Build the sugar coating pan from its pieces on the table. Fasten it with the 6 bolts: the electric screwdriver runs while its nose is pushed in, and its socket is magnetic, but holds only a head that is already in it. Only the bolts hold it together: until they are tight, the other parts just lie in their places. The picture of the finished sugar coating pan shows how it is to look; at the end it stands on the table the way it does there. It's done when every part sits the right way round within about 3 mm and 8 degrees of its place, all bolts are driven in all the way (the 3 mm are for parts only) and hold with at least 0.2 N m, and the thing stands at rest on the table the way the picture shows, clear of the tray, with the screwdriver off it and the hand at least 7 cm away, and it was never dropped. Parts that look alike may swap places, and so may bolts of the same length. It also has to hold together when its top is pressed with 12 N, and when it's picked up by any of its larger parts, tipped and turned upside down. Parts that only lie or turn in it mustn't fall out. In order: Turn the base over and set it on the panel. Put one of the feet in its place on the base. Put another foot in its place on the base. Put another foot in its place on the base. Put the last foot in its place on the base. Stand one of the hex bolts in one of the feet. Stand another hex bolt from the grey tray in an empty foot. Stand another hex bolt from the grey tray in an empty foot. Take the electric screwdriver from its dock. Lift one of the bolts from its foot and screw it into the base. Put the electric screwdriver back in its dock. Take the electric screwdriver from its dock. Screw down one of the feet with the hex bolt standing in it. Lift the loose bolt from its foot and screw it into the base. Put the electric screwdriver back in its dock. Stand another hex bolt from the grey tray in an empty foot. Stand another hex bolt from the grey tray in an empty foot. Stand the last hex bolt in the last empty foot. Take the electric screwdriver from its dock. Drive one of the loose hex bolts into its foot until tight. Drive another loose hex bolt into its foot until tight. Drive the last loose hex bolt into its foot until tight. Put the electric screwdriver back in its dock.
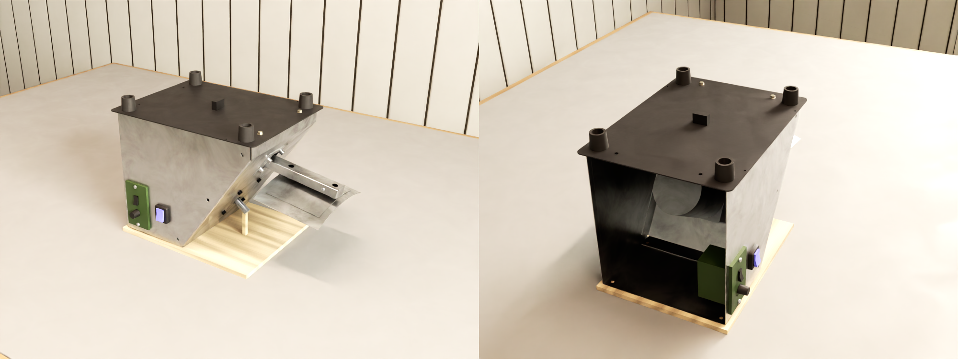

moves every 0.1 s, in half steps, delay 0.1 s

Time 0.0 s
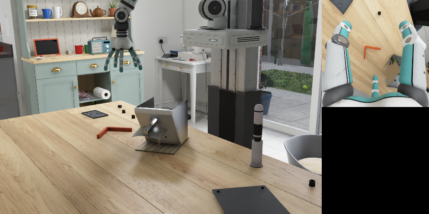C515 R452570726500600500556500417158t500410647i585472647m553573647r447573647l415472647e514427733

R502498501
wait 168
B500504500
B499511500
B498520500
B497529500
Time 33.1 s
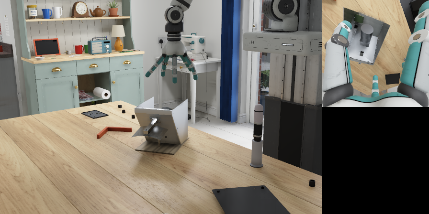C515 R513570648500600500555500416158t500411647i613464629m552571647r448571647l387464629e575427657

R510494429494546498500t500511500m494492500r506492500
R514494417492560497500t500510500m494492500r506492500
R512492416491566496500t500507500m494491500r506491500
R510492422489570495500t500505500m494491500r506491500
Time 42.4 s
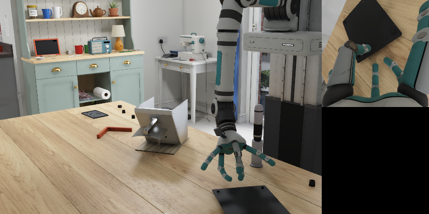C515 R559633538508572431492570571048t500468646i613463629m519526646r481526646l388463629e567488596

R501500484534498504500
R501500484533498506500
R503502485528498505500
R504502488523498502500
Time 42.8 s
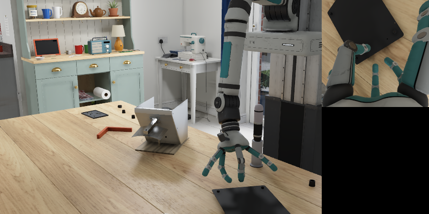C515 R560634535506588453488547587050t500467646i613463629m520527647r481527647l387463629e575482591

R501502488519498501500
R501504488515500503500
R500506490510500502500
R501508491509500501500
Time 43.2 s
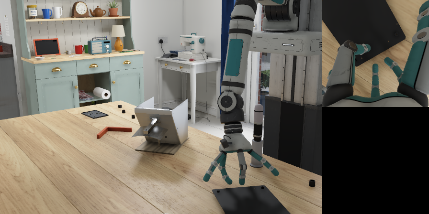C515 R560636532505594465487535593050t500467646i613463629m520527647r481527647l387463629e578484589

R500510493
R502512494504500501500
R502510497
hold
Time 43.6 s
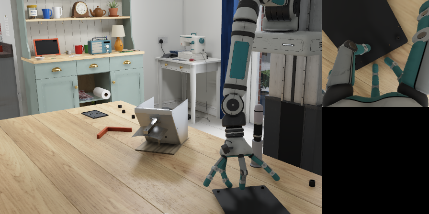C515 R559638530504595469487531594050t500467646i613463629m520527647r481527647l387463629e579486588

hold
hold
hold
hold
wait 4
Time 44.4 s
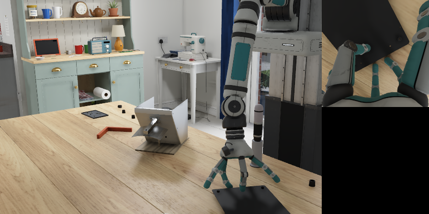C515 R560639529504595469487531594050t500467646i613463629m520527647r481527647l387463629e580487587

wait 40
R504500501
R507502497500502500500
R506502495
R503500495
R501500496
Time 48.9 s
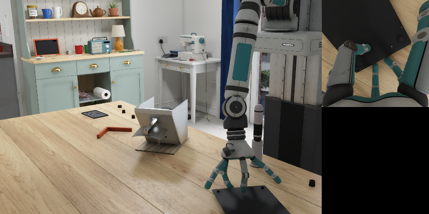C515 R560639529504595470487531594049t500467646i613463629m519527646r481527646l387463629e580488587

R502500497
R503498499493500500500m500500501
R502498501488500499500r499500501
R499498504487500498500
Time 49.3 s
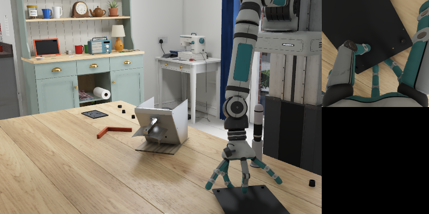C515 R561639527504595468487532594050t500467646i613463629m519527646r481527646l387463629e580488587

R501498503482500497500
R502498504480500498500
R499496504478500497500r498501501
R499496504478500497500m501502501
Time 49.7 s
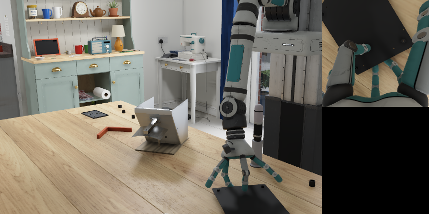C515 R561638528506589456488545589048t500467646i613463629m519526647r481526647l387463629e577488589

R499496504478500497500
R499498504478500497500
R499498504478500497500m501501500
R500498507478500497500
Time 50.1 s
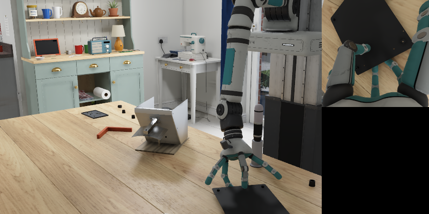C515 R561638527508581442489558581050t500467646i613463629m519526647r480526647l387463629e574490591

R498498506477500498500r499502500
R498498506477500498500m501502500r500502500
R500498507478500497500
R501498506478500497500r500502500
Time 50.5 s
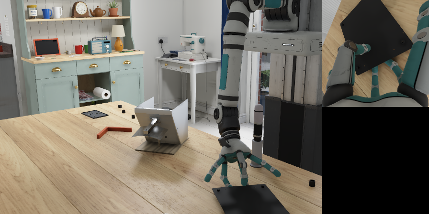C515 R561637528509572431490569572050t500467646i613463629m520526647r480526647l387463629e571493592

R499500504478500497500
R499500504480500498500
R500500500487500498500
R501502496
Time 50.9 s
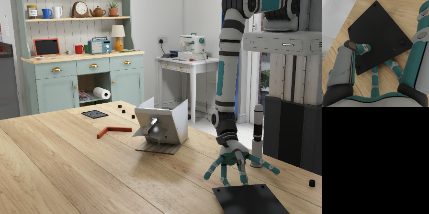C515 R561636528510561422492579561050t500467646i613463629m520526646r480526646l387463629e568498594

R503502492m500502501r501503501
R503502492
R503500492
R503500495
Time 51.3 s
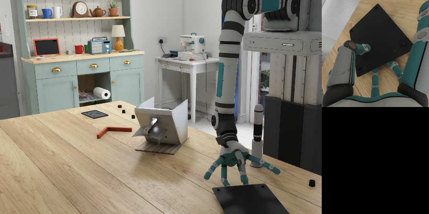C515 R561636526510560420492580559050t500467646i613463629m520526647r481526646l387463629e568499594

hold
hold
hold
Rm499502500
hold
hold
hold
Rr499502500
hold
hold
Rr499502501
hold
hold
Rr499502501
Rm499501500
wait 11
Rr499501500
hold
hold
hold
Rr499502500
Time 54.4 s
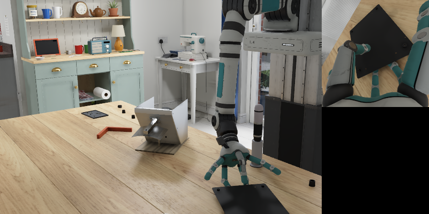C515 R561636526510559420492580559049t500467646i613463629m519527646r481526646l387463629e569499594

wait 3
Rm500501501
Rr499502501
hold
hold
Rm500501500
hold
hold
Rr499503501
hold
hold
Rm500502500
hold
Rt500501500m499499499r500500501
Rt500504500m497496500r503496500
R501500503t500506500m496495500
R501498506m497496500r504495499
R500496507t500505500m497495500r504495500
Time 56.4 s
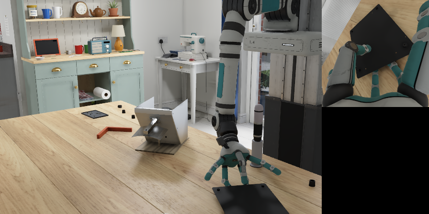C515 R561636526511559420492580559043t500470646i613463629m517524647r482524647l387463629e569500594

R499496509t500506500m496494500r505493500
Rt500509500m494492500r506492500
R500498507t500511500m493491500r507490500
Rt500505500m499499499r500499499
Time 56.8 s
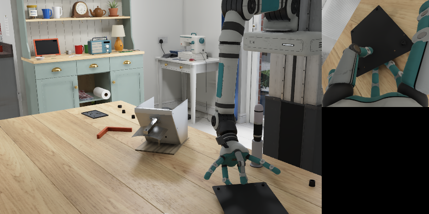C515 R561636527511559420492581559029t500478646i613463629m513518647r487518647l388463629e568499594

Rt500504500m501501499
R501496503t500505500
hold
Rt500505500
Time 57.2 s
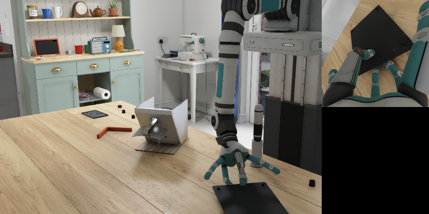C515 R561636527511559420492581559023t500485647i613463629m512518647r487518647l387463629e568500594

Rt500505500
Rt500505500
Rt500505500
Rt500501499m499497499r501498499
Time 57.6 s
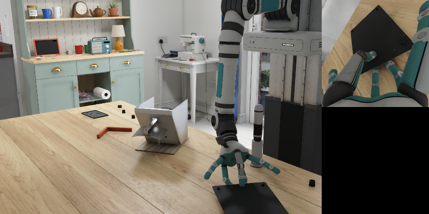C515 R561636527511559420492581559019t500492647i613463629m513518647r487518647l387463629e568499594

Rt500505496i499501501m496493497r504494497l501501501
Rt500511492i497501503m492489494r508489494l503501503
Rt500515489i495502504m490486491r510486491l505502504
Rt500511492i494502505r508489493l506502505
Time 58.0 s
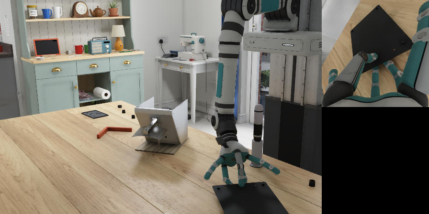C515 R561636527511559420492581559009t500498643i612464630m511515646r489515645l388464630e568500594

Ri494502505l506502505
Rt500508494i494502505l506502505
Ri494502504r505490494l506502504
Ri494502504m495490494l506502504
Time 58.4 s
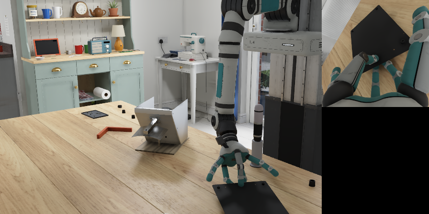C515 R561636527511559420492581559005t500501641i604466636m508513644r492513644l396466636e568500594

Rt500508495i494502504l506502504
Ri495502503l505502503
Ri495502503l505502503
Ri495502503m495489494l505502503
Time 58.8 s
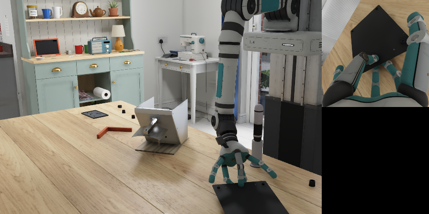C515 R561636527511559420492581559005t500501642i598468640m508513644r492513644l402468640e568500594

Rt500508494
Ri496501502l504501502
Ri496501502l504501502
Ri496501502l504501502
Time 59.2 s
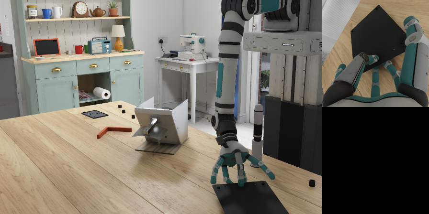C515 R561636527511559420492581559005t500501642i593470643m508513645r492513644l407470643e568500595

Ri497501502r504489494l503501502
hold
hold
Rm496489493
hold
hold
hold
hold
hold
hold
hold
hold
hold
hold
hold
Rm497488494
Rr503489494
hold
hold
hold
hold
hold
hold
hold
Rm497488493
Rr503488493
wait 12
R501494503t500506496m498489494r502489495
R501482498502500501500t500505497m499490495r501490495
